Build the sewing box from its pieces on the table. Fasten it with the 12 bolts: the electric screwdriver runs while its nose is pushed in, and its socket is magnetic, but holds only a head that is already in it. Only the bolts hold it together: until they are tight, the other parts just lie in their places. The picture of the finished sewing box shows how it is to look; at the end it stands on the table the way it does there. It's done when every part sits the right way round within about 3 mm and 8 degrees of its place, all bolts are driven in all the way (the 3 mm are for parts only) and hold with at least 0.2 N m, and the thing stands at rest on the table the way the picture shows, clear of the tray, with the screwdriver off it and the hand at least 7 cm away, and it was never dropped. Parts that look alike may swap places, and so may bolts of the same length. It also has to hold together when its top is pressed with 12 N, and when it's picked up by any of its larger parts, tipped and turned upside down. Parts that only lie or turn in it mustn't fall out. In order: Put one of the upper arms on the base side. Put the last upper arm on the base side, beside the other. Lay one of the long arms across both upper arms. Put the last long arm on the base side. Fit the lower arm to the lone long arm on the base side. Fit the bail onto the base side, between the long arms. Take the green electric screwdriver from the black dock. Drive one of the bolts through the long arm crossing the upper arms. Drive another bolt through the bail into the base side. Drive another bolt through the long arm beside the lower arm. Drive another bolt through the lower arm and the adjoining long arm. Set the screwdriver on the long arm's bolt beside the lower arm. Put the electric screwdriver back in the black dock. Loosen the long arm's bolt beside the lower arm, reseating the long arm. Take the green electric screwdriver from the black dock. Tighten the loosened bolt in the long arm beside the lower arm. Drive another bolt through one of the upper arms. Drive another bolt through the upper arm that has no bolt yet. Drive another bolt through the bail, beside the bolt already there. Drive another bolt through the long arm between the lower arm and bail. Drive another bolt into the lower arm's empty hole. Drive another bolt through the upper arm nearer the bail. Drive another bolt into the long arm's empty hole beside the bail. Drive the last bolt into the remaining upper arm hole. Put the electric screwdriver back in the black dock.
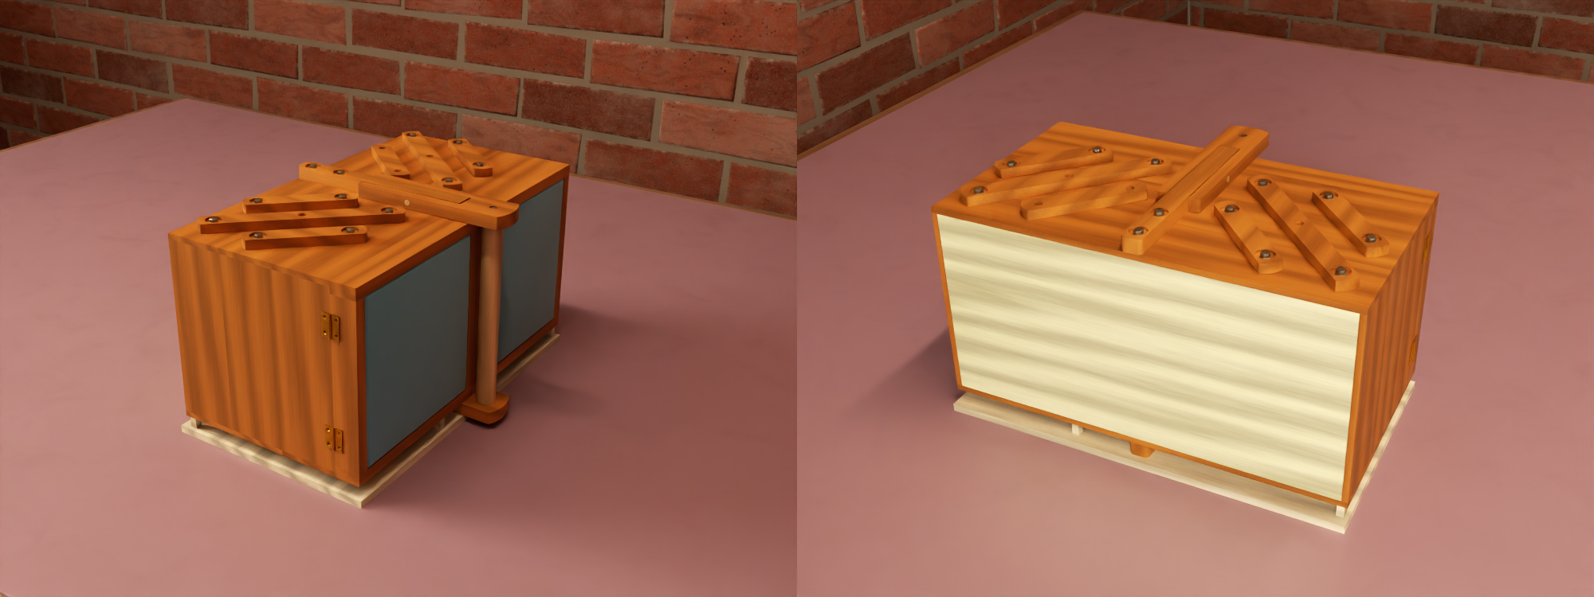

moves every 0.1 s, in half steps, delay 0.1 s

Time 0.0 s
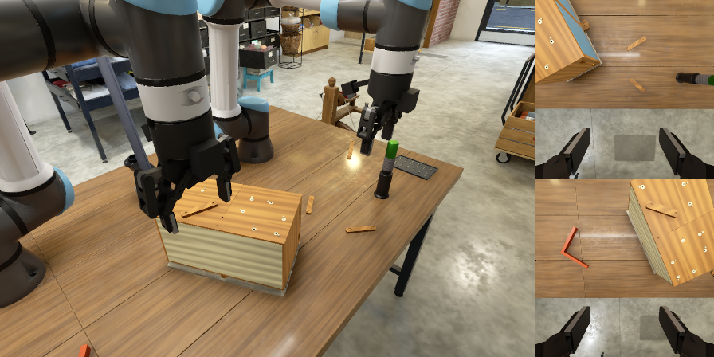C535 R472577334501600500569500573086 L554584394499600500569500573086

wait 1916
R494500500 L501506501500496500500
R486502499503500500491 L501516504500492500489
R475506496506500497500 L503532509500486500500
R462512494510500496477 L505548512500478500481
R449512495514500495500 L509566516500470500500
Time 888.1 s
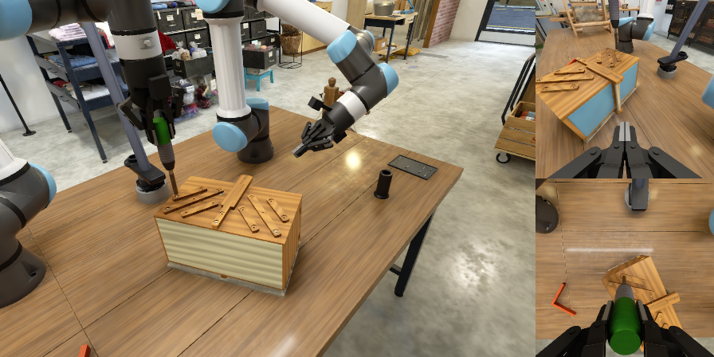C535 R440574393500600502569499573031 L511604425422558475469499595000

L431474458499510501500
L428474458499510501500
L427474459499508501500
L428474458499508501500
L428474458499508501500
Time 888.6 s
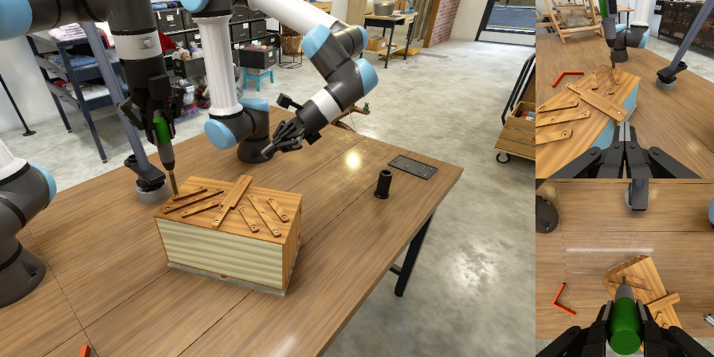C535 R440574393500600502569499573031 L493598415421558482477499597000

L429474459499508501500
L432474459499508501500
L435480462499508501500
L439488467497506503500
L444500472497504503500
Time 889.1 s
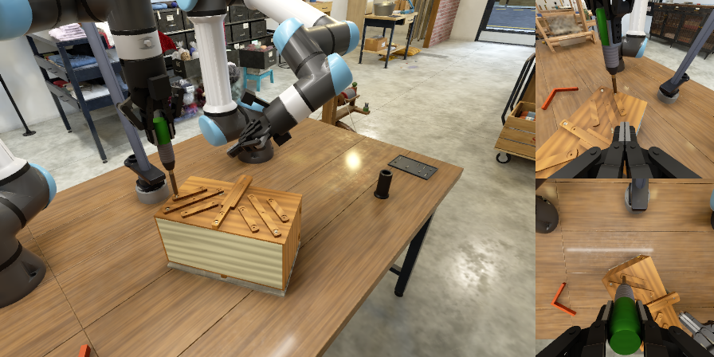C535 R440574393500600502569499573031 L473591404419558489486499599000

L454512480500504503500
L462522486
L469530490
L470534495
L473536498
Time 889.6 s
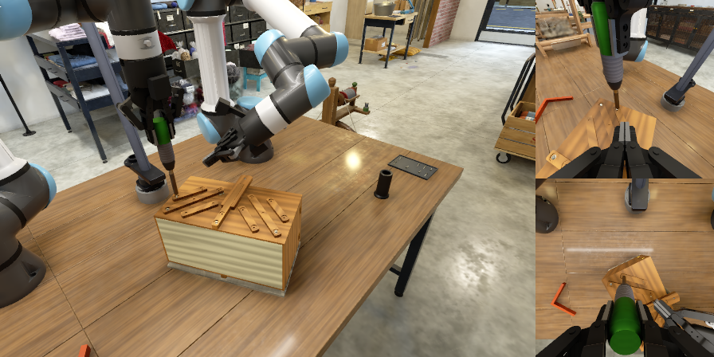C535 R440574393500600502569499573031 L461595400418556492489499599000

L477530496499498499500
L480526496
L486520497
L493512498
L497506500
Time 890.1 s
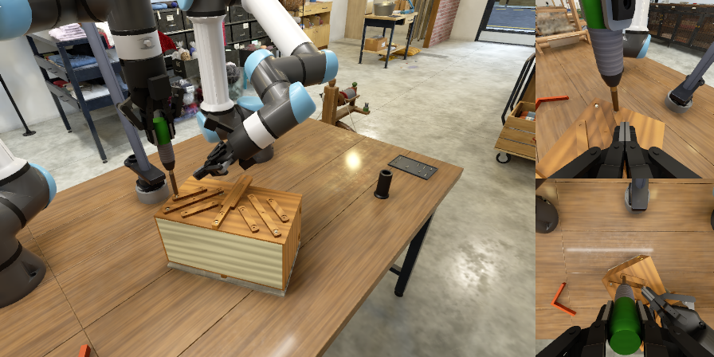C535 R440574393500600502569498573031 L454603399418557491489499599000

hold
hold
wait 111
L500502500
L497504500
L496508498
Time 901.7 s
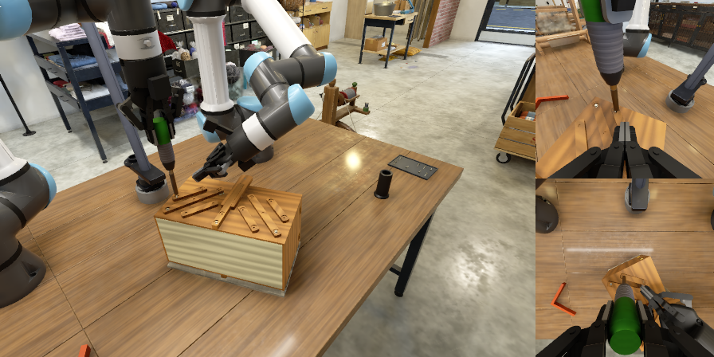C535 R440574393500600502569498573031 L454604399418557491489500599000

L494512500
L492514500
L492516500
L493516498
L493514498
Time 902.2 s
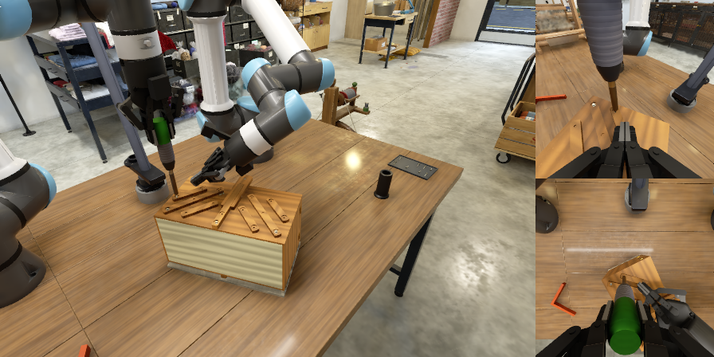C535 R440574393500600502569499573031 L452608399418557491489499599000

L494510500
L497508500
L500506500
L500504500
L500504500
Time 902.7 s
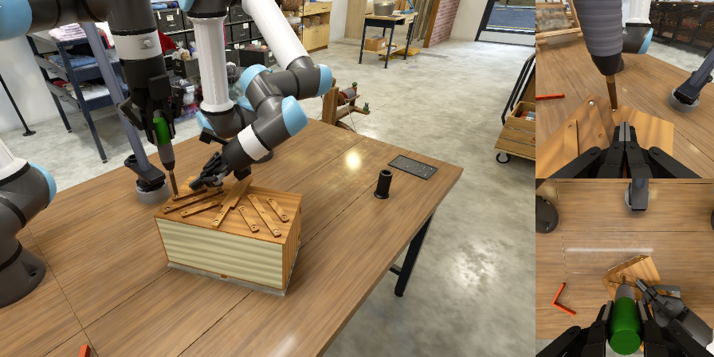C535 R440574393500600502569498573031 L451610398418557491489500599000

hold
L500502500
hold
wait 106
R500500497
hold
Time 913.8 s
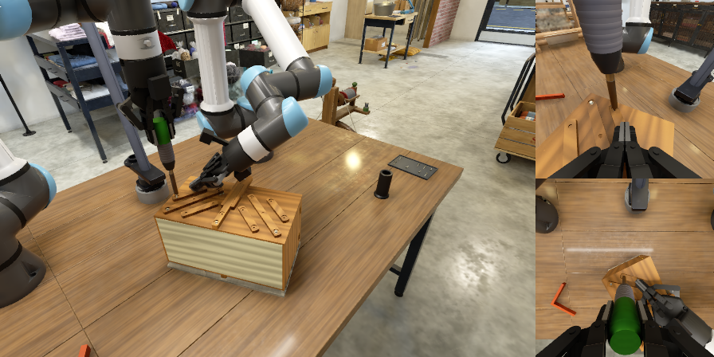C535 R440574392500600502569499573031 L451611398418557491489500599000

hold
R500500500
hold
R500502500
hold
hold
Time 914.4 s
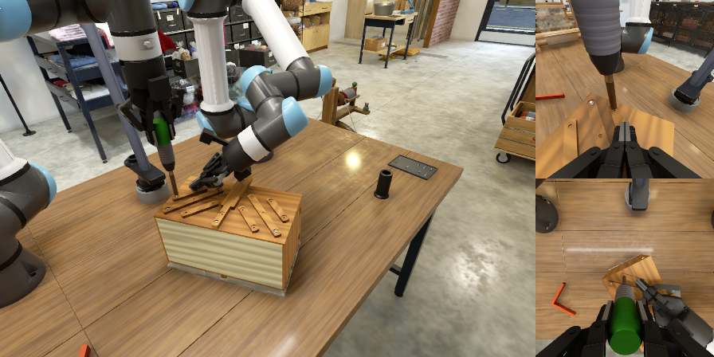C535 R440575392500600502569498573031 L451611398418557491489500599000

hold
R501502501
hold
hold
R499502501
R497502500
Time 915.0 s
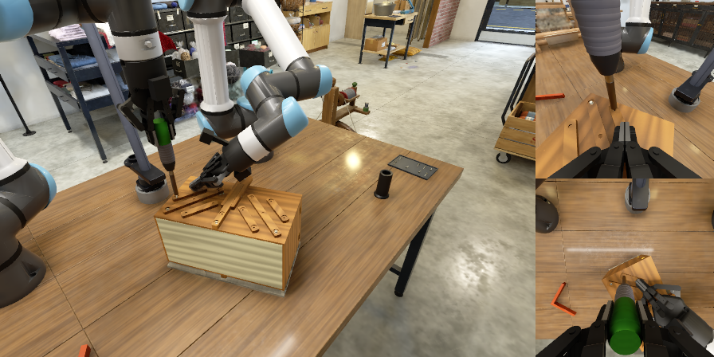C535 R440575392500600502569499573031 L451611398418557491489500599000

R499502499
R500502497
hold
hold
R501502499
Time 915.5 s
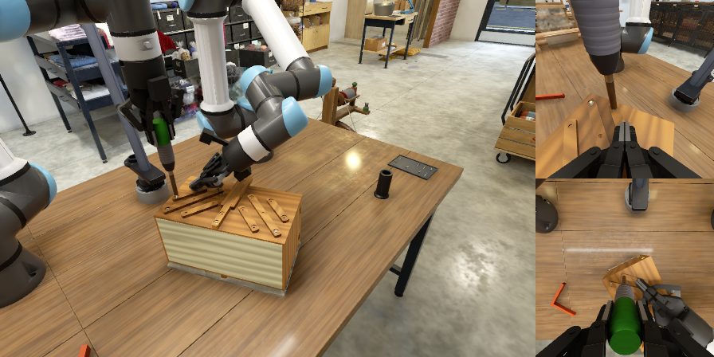C535 R440575392500600502569498573031 L451611398418557491489500599000

R503502500
hold
R500500500
hold
hold
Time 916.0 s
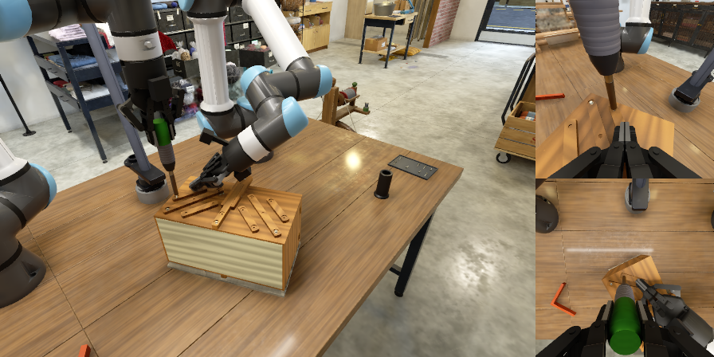C535 R440575392500600502569498573031 L451611398418557491489500599000

hold
hold
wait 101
R499498501
hold
R500496500
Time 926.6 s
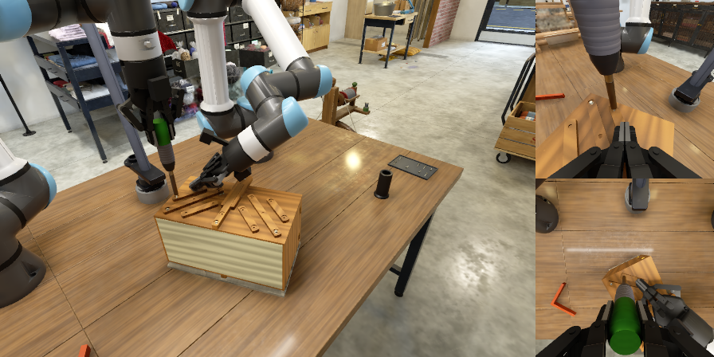C535 R440575392500600502569499573031 L451611398418557491489500599000

R500496500
hold
R499500501
hold
R500500500
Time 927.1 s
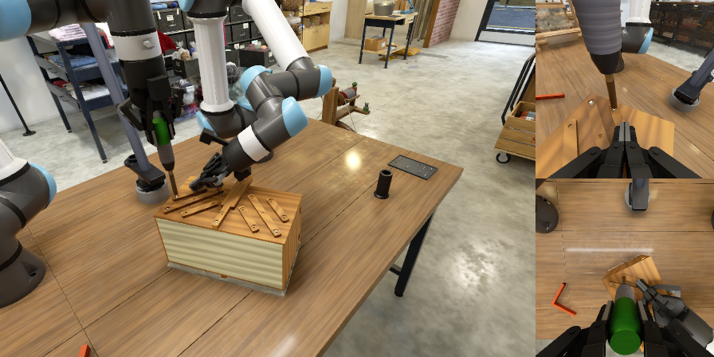C535 R440575393500600502569499573031 L451611398418557491489500599000

R501500501
R500502500
R500504500
hold
R500506500
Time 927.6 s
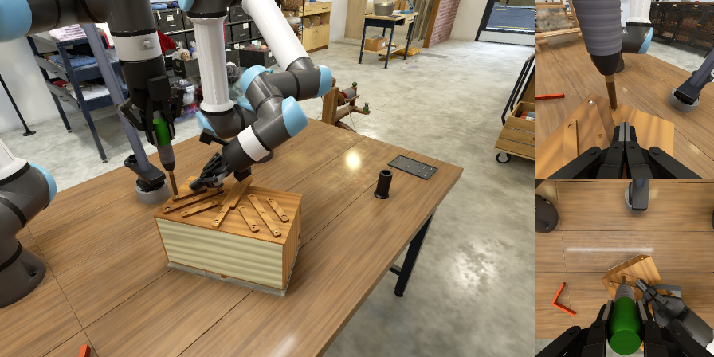C535 R440575393500600502569499573031 L451611398418557491489500599000

hold
R499506499
hold
R500508500
hold
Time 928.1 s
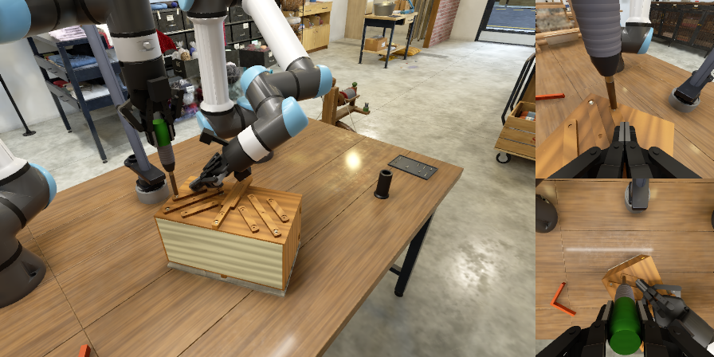C535 R440575392501600502569498573031 L451611398418557491489500599000

hold
R499506501
hold
hold
hold
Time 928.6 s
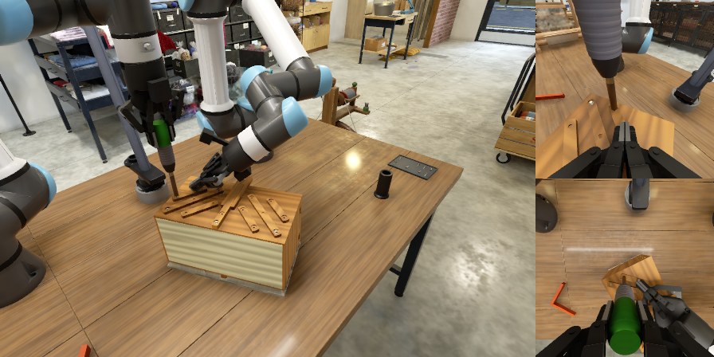C535 R440576393501600501569499573031 L451611398418557491489500599000

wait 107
R500506500
hold
R500506500
hold
R500506500
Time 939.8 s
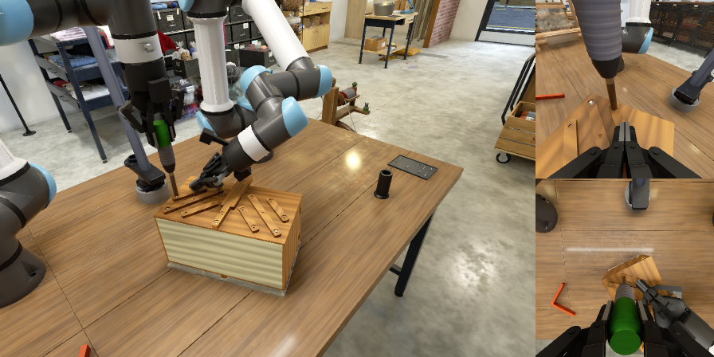C535 R440576393500600501569499573031 L451611398418557491489500599000

R500508500
hold
hold
hold
hold
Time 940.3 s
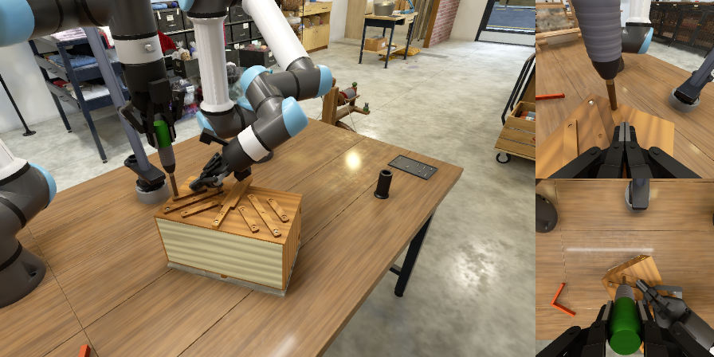C535 R440576393500600502569499573031 L451611398418557491489500599000

hold
hold
hold
hold
hold
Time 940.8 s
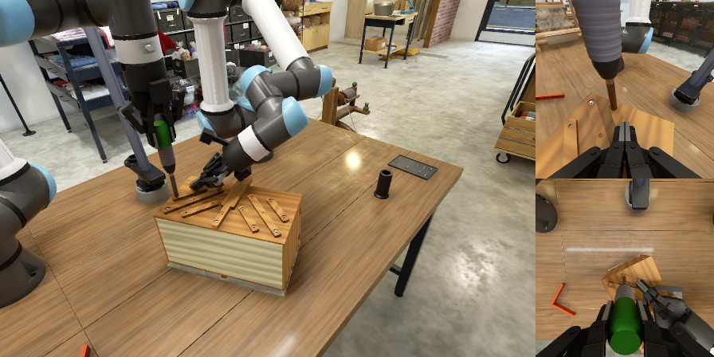C535 R440576393500600502569499573031 L451610398418557491489500599000

hold
hold
hold
hold
hold
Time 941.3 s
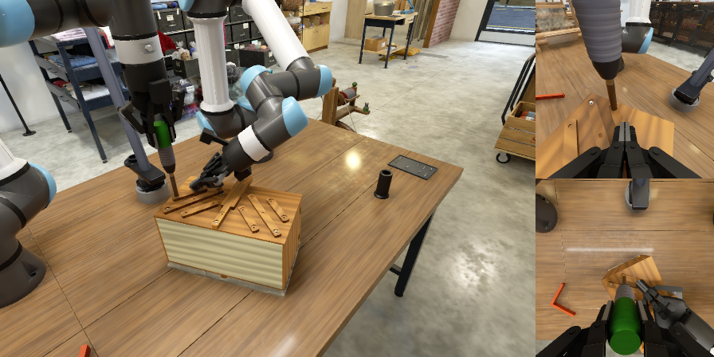C535 R440576393500600502569499573031 L451610398418557491489500599000

hold
hold
hold
hold
hold
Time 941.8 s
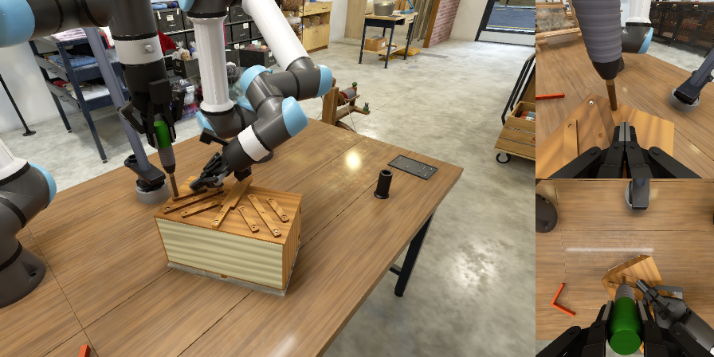C535 R440576393500600502569499573031 L451610398418557491489500599000

hold
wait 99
R499506499
hold
R500506500
hold
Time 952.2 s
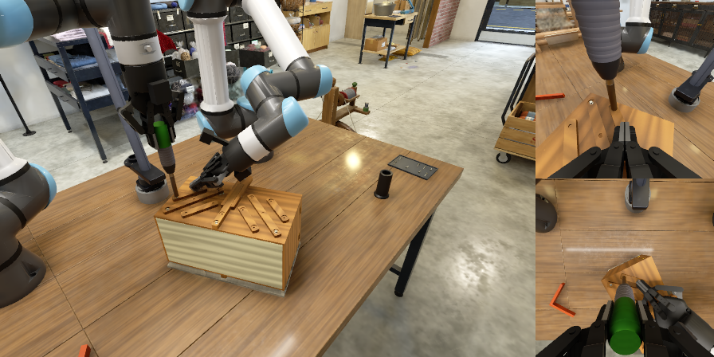C535 R440576392501600502569498573031 L451610398418557491489500599000

R500508500
hold
hold
hold
hold
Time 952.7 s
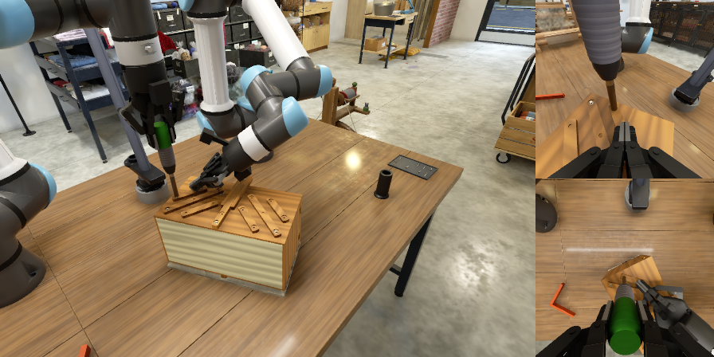C535 R440577392500600502569498573031 L451610398418557491489500599000

hold
hold
hold
hold
hold
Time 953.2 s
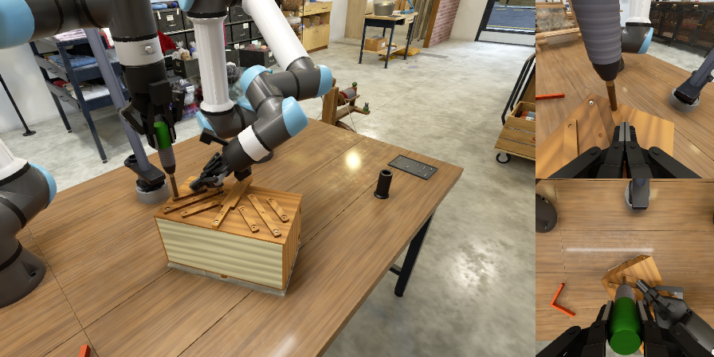C535 R440577392500600502569498573031 L451610398418557491489500599000

R500508500
hold
hold
hold
hold
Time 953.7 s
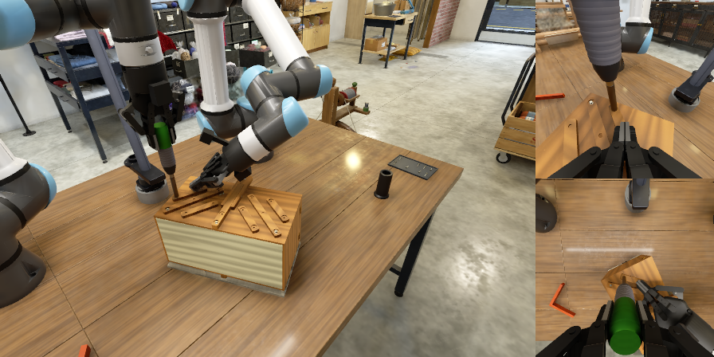C535 R440577392500600502569499573031 L451610398418557491489500599000

hold
hold
hold
hold
R500508500
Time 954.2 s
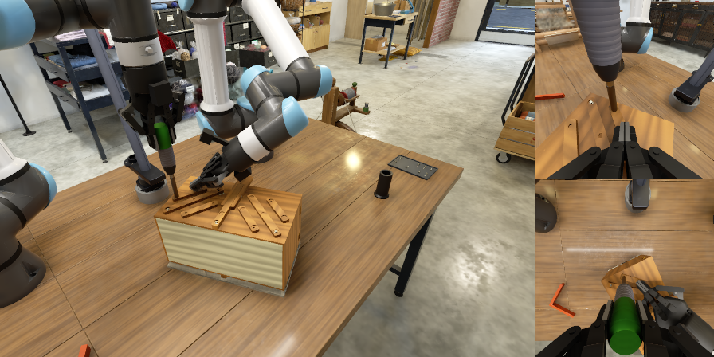C535 R440577392500600502569499573031 L451610398418557491489500599000

hold
hold
hold
hold
hold
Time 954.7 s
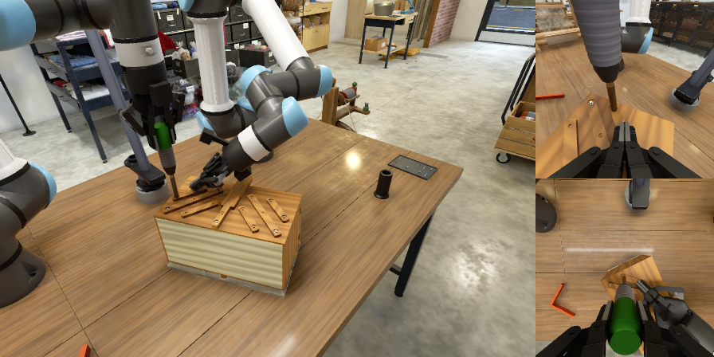C535 R440577392500600502569499573031 L451610398418557491489500599000

hold
hold
hold
hold
hold
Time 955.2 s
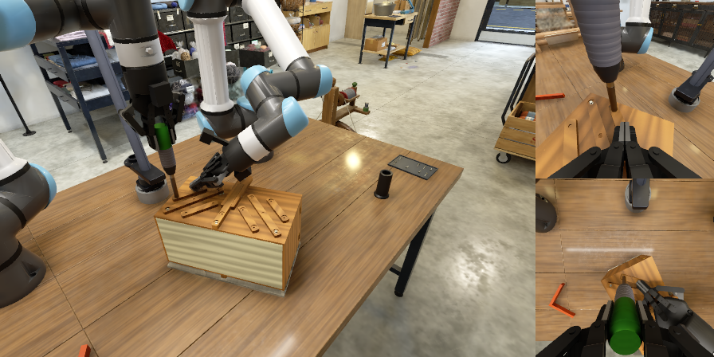C535 R440577392500600502569499573031 L451610398418557491489500599000

R500508500
hold
R500506500
hold
hold
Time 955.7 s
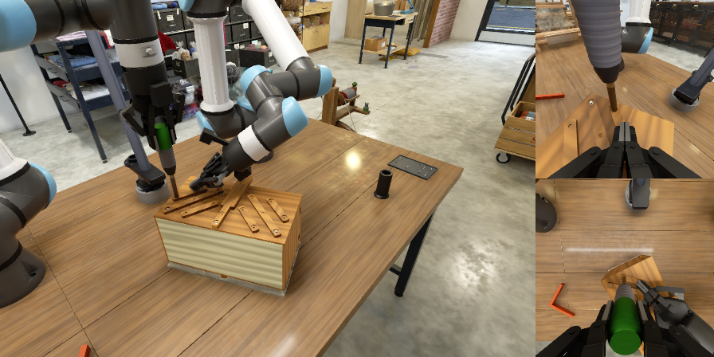C535 R440577392500600502569499573031 L451610398418557491489500599000

hold
hold
R499508499
hold
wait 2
L500502500
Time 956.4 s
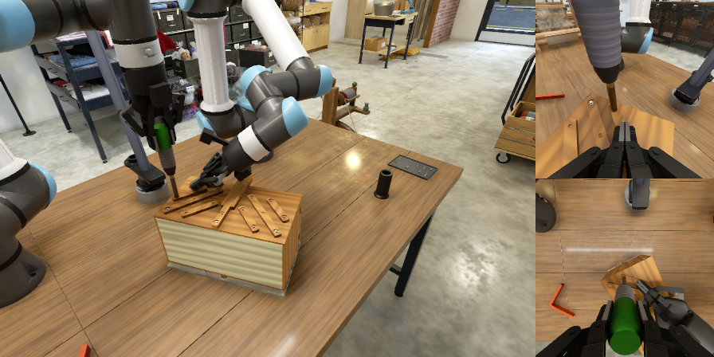C535 R440578392500600502569498573031 L451610398418557491489500599000

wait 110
L500500500
L500498500
L503494500
L506488500500500500507
L511482500
L514480501500498497509
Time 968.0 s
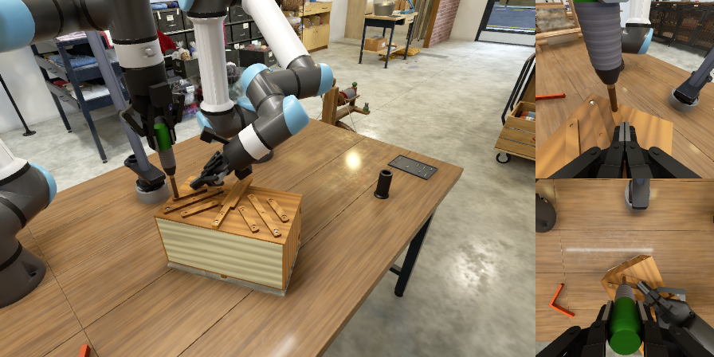C535 R440578392500600502569498573031 L452609398418557491489500599001

L517480501502492493500
L517482501505488490504
L518488499506484486500
L517496498506480483504
L517502498506478480500
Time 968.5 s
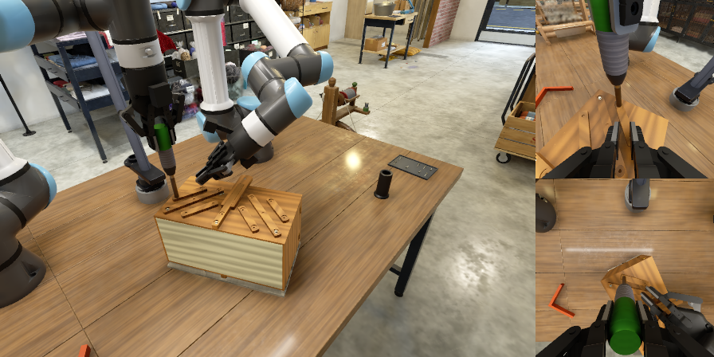C535 R440578392500600502569498573031 L456604398424563486480498598013

L516504496508476479503
L514504498508474476500
L514504498508474476504
L513504496506476480500
L511506498505480482500
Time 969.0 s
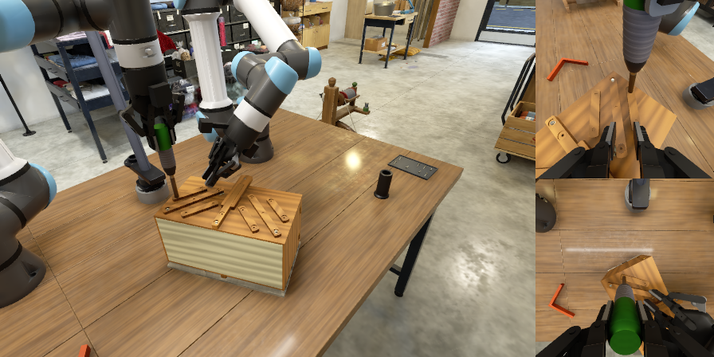C535 R440578392500600502569498573031 L461605398444579475456497590023

L507506499503486486500
L506508497502490490500
L504508499500494494500
L500506500
L499502501501498499500
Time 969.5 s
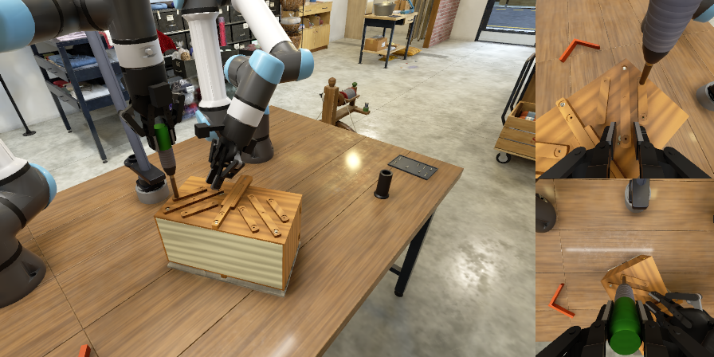C535 R440578392500600502569498573031 L463607397454584472447499585023

hold
L500500500500500500500
hold
hold
hold
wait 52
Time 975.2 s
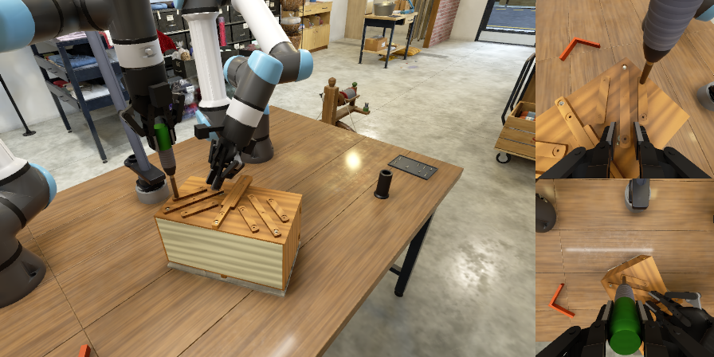C535 R440578392500600502569498573031 L463608397455585472446499584023

hold
hold
hold
hold
hold
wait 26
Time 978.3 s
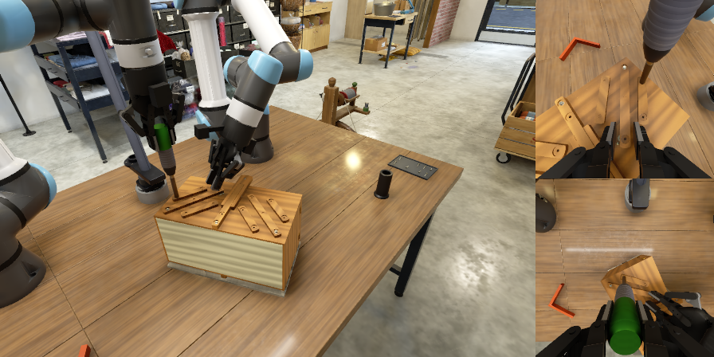C535 R440578392500600502569498573031 L463608397455585472446499584023

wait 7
L500502500
L500506500
L500510500
L500512500500498500500
L500510500
L500508500
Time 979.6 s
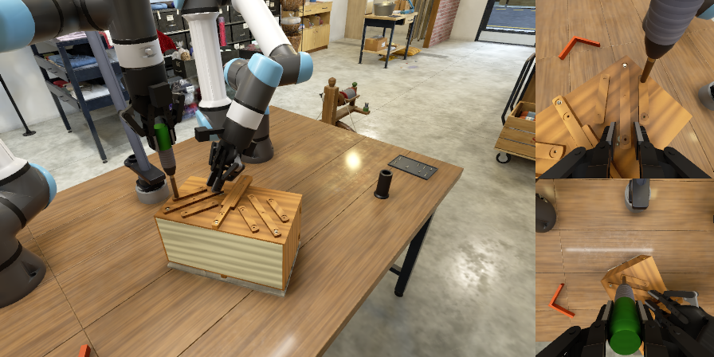C535 R440578392500600502569498573031 L463610397455585472446499584023

L500506500
L499506501
L499506501
L500504500
L500502500
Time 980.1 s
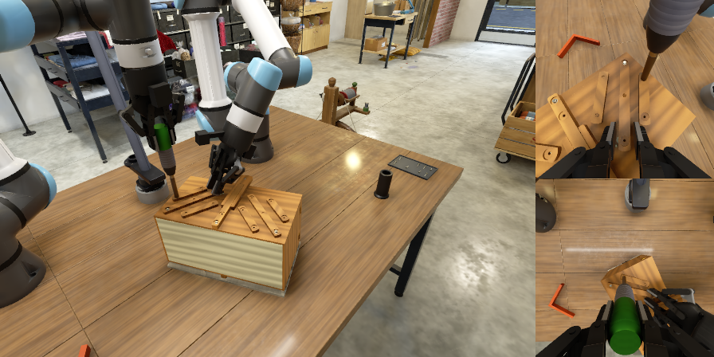C535 R440578392500600502569498573031 L463611397455585472446499584023

L500502500
hold
hold
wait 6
L500500500500500500477
hold
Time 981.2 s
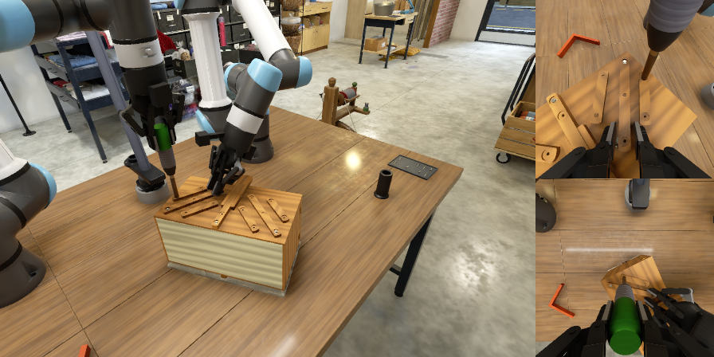C535 R440578392500600502569498573031 L463612397455585472446499584023

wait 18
L500498500
hold
hold
hold
L500496500
hold
hold
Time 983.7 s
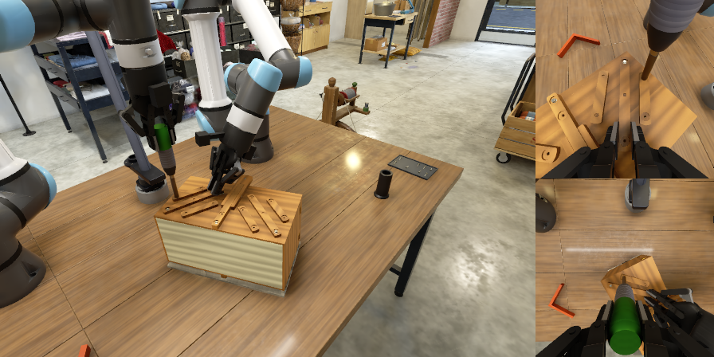C535 R440578392500600502569498573031 L463612397455585472446499584015

hold
hold
hold
hold
hold
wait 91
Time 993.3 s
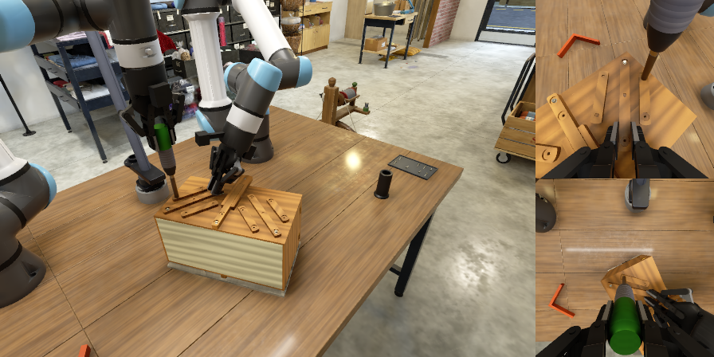C535 R440578392500600502569498573031 L463612397455585472446499584015

hold
hold
hold
L500496500
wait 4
L500494500
hold
hold
L500492500
hold
hold
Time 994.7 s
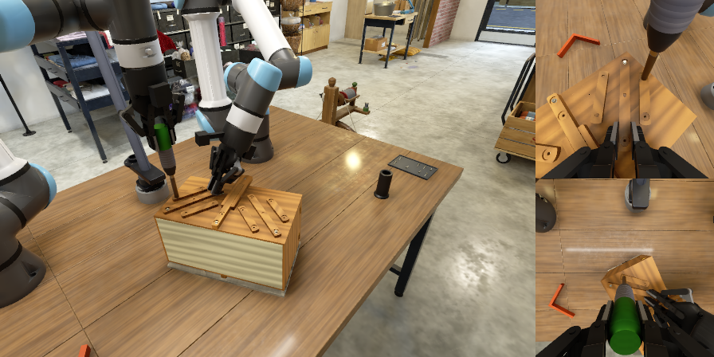C535 R440578392500600502569498573031 L463612397455585472446499584015

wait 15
L500494500
L500496500
hold
L500498500
hold
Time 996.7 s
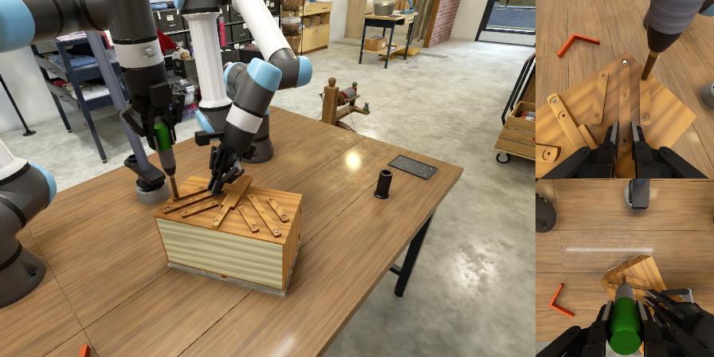C535 R440578392500600502569498573031 L463612397455585472446499584015

L500500500
hold
L500502500
hold
hold
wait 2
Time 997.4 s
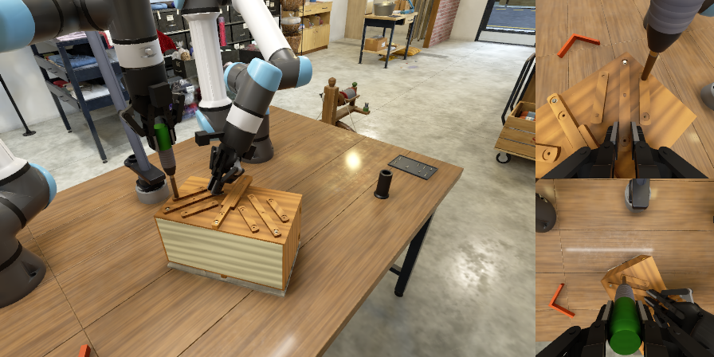C535 R440578392500600502569498573031 L463612397455585472446499584015

hold
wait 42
R500506500
R500502500
R500496500
R499488499
